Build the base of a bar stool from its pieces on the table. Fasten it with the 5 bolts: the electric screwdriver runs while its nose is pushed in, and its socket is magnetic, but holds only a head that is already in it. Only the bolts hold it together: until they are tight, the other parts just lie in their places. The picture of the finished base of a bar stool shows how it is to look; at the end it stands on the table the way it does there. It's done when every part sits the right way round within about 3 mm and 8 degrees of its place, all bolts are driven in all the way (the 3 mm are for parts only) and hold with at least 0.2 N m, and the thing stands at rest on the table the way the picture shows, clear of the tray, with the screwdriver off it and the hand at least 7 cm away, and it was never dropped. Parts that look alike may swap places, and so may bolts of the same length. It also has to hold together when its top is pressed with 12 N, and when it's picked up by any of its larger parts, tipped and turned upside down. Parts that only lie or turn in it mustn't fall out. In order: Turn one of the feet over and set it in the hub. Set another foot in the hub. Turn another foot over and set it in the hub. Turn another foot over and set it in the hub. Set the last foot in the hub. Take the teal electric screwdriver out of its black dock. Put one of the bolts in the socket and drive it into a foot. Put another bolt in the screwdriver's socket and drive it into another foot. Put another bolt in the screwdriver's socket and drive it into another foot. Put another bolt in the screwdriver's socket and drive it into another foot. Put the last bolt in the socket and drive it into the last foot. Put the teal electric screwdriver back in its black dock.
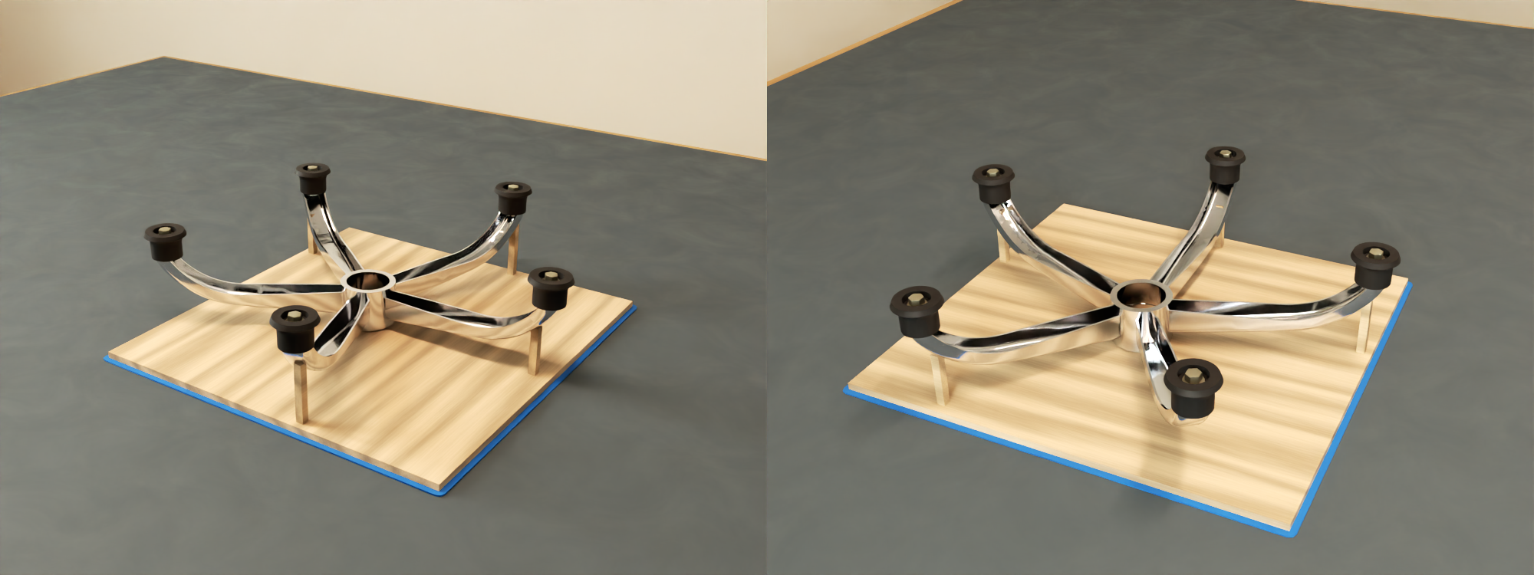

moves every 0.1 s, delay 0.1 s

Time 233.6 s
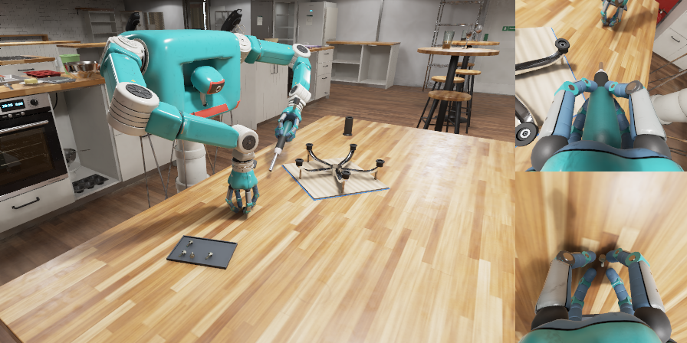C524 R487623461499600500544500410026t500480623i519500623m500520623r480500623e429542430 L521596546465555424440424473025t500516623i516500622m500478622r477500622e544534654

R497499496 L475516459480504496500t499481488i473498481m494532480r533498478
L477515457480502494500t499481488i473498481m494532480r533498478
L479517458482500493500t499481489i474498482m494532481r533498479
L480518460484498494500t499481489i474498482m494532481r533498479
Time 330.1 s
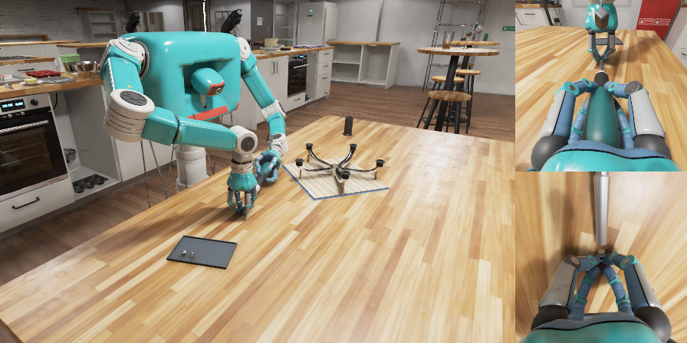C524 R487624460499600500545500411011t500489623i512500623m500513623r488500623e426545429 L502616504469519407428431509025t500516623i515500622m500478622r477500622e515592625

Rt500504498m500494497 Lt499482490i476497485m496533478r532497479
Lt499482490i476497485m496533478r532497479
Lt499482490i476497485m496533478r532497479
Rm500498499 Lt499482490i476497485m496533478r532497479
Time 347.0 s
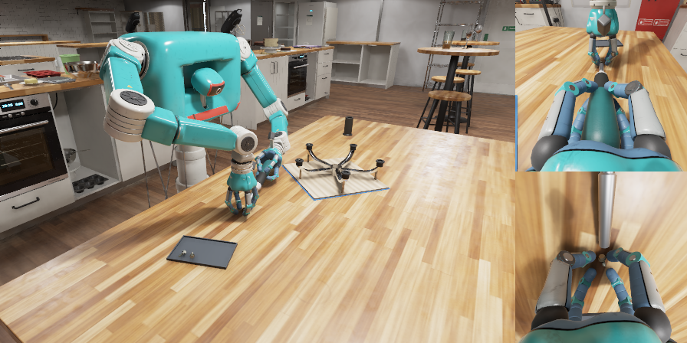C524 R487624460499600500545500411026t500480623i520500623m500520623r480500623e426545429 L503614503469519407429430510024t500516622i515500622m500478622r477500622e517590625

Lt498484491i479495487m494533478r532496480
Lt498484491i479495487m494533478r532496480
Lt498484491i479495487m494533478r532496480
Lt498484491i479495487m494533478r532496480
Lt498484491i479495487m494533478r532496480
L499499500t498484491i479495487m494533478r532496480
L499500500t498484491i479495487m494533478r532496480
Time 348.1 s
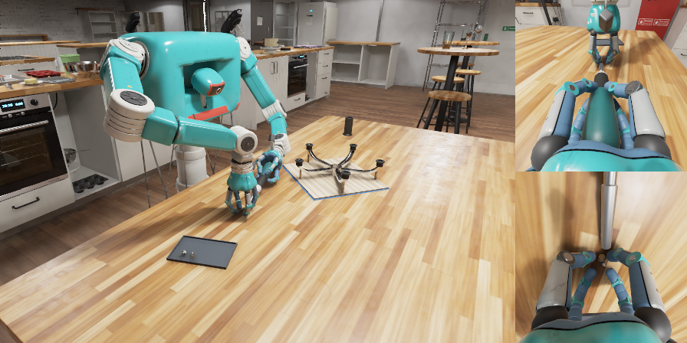C524 R487624460499600500545500411026t500480623i520500623m500520623r480500623e426545429 L503616502468519407429430510024t500516622i515500622m500478622r478500622e516591623

L500503501t498484491i479495487m494533478r532496479
L500504501t498484491i479495487m494533478r532496479
L499497500t498484491i479495487m494533478r532496479
L499495500t498484491i479495487m494533478r533496479
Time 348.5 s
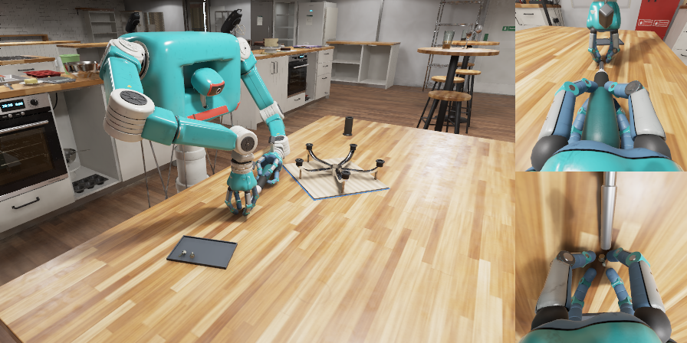C524 R487624460499600499545500411026t500480623i520500623m500520623r480500623e426545429 L503618503468518407429430510024t500516623i515500622m500478622r478500622e513593623

Lt498484491i479495487m494533478r532496479
Lt498484491i479495487m494533478r532495480
Lt498484491i479495487m494533478r532495480
Lt498484491i479495487m494533478r532495479
Lt498484491i479495487m494533478r532495479
Lt498484491i479495487m494533478r532495479
Lt498484491i479495488m494533478r532495480
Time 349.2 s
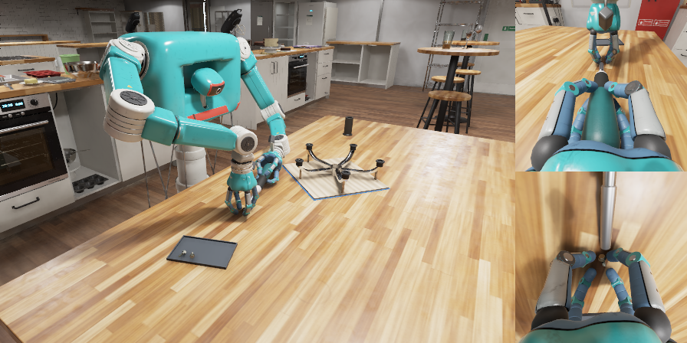C524 R487624460499600500545500411026t500480623i520500623m500520623r480500623e426545429 L503617502468518407429430510024t500516622i515500622m500478622r478500622e514592623

Lt498484491i479495488m494533478r532495480
R500498498 Lt498484491i479495487m493533478r532495479
R500498494 L500498501500500499500t498484491i479495487m493533478r532495479
R500498493t500505500i495500500m500495500r505500500 Lt498484491i479495487m493533478r532495479
Lt498484491i479495487m493533478r532495480
R500498499t500505500i494500500m500495500r505500500 Lt498484491i479495487m493533478r532495480
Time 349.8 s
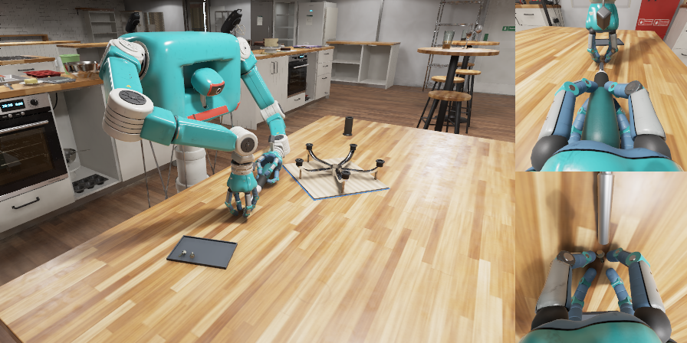C524 R487624458499600500545500411025t500481623i519500623m500519623r481500623e426545429 L503617503469518407429431510024t500516622i515500622m500478622r478500622e514592623

Rt500505500i494500500m500495500r505500500 Lt498484491i479495487m493533478r532495480
Rt500502499i498500499m500498499r502500499 Lt498484491i479495487m493533478r532495479
Rt500504498i493500497m500493497r507500497 Lt498484491i479495487m493533478r532495479
Rt500504498i494500497m500493497r507500497 Lt498484491i479495487m493533478r532495479
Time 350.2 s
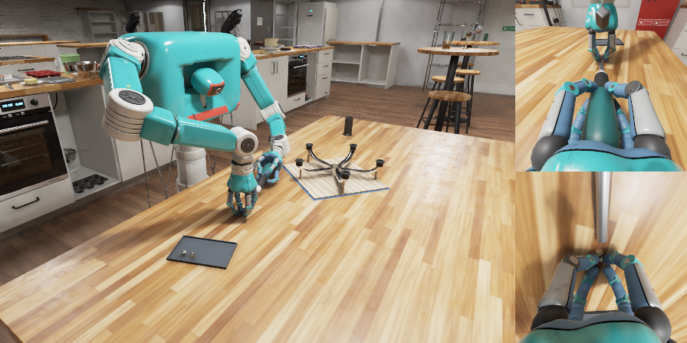C524 R487624457499600500545500411013t500487623i513500623m500513623r487500623e426545429 L503617503469518407429431510024t500516622i515500622m500478622r478500622e514592623

Lt498484491i479495487m493533478r532495480
Rm500497499r503500499 Lt498484491i479495487m493533478r532495480
Lt498484491i479495488m493533478r532495480
Lt498484491i479495487m493533478r532495479
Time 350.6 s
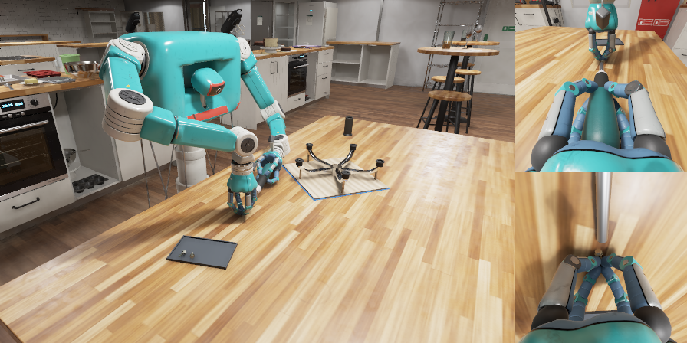C524 R487624457499600500545500411004t500491621i508500621m500508621r492500621e426545429 L503617503469518407429431510024t500516622i515500622m500478622r478500622e514592623

Lt498484491i479495487m493533478r532495479
Lt498484491i479495487m493533478r532495480
Lt498484491i479495487m493533478r532495480
Lt498484491i479495487m493533478r532495480
Lt498484491i479495487m493533478r532495479
Lt498484491i479495487m493533478r532495479
Lt498484491i479495488m493533478r532495480
Lt498484491i479495487m493533478r532495480
Lt498484491i479495487m493533478r532495480
Lt498484491i479495487m493533478r532495479
Lt498484491i479495487m493533478r532495479
Lt498484491i479495488m493533478r532495480
Lt498484491i479495487m493533478r532495480
Lt498484491i479495488m493533478r532495480
Lt498484491i479495487m493533478r532495479
Lt498484491i479495487m493533478r532495479
Lt498484491i479495487m493533478r532495480
Lt498484491i479495487m493533478r532495480
L499497500t498484491i479495488m493533478r532495480
L498496499t498484491i479495487m493533478r532495479
L498496496t498484491i479495487m493533478r532495479
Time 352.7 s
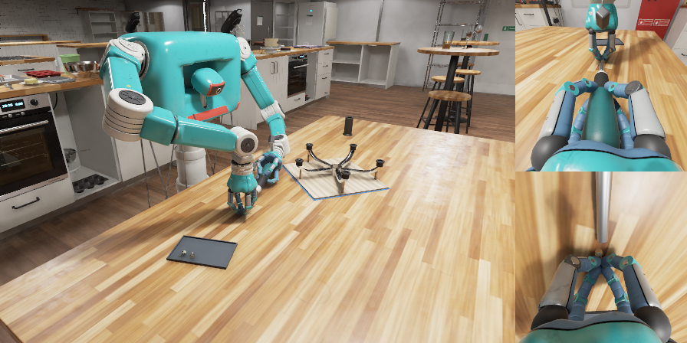C524 R487624457499600500545500411004t500491621i508500621m500508621r492500621e426545429 L503617503469518407429431510024t500516622i515500622m500478622r478500622e514592623

L497497493t498484491i479495487m493533478r532495480
L496497491t498484491i479495487m493533478r532495480
L496497491t498484491i479495487m493533478r532495480
L496498493t498484491i479495487m493533478r532495480
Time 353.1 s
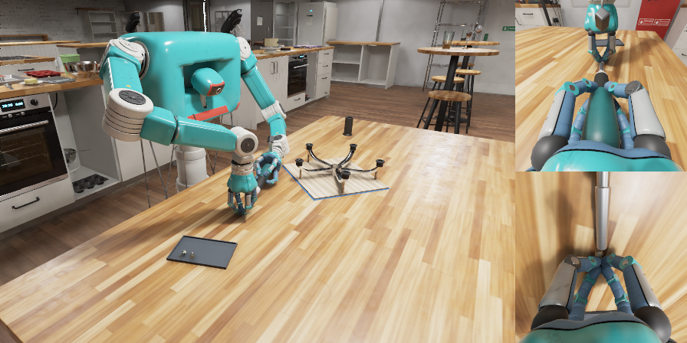C524 R487624457499600500545500411004t500491621i508500621m500508621r492500621e426545429 L502616500469519407429431510024t500516622i515500622m500478622r477500622e515592620

Ri498500499 L497498494t498484491i479495488m493533478r532495480
L497498495t498484491i479495487m493533478r532495479
L496498495t498484491i479495487m493533478r532495479
L496498495t498484491i479495487m493533478r532495479
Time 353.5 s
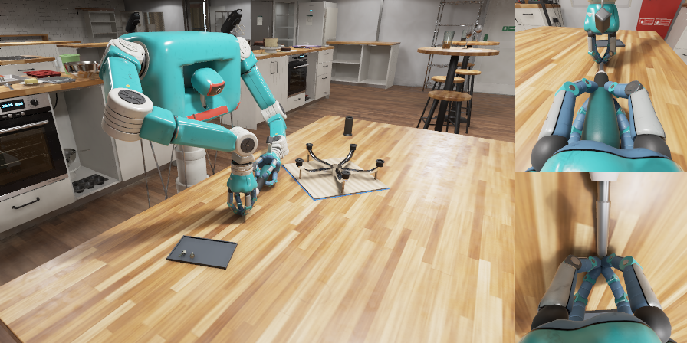C524 R487624457499600499545500411003t500492621i508500621m500508621r492500621e426545429 L501616497469519407429431510024t500516622i515500622m500478622r478500622e515592618

L497499495t498484491i479495487m493533478r532495479
L497499495t498484491i479495487m493533478r532495479
Lt498484491i479495487m493533478r532495479
L496498496t498484491i479495487m493533478r532495479
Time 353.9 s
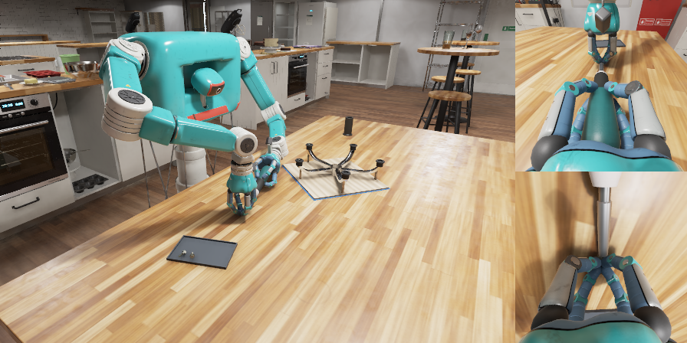C524 R487624456499600499545499411003t500492621i508500621m500508621r492500621e425545429 L501617496469519407429431510024t500516622i515500622m500478622r478500622e515592617

Lt498484491i479495487m493533478r532495479
Lt498484491i480495487m493533478r532495479
Lt498484491i480495487m493533478r532495479
L497499499t498484491i480495488m493533478r532495479
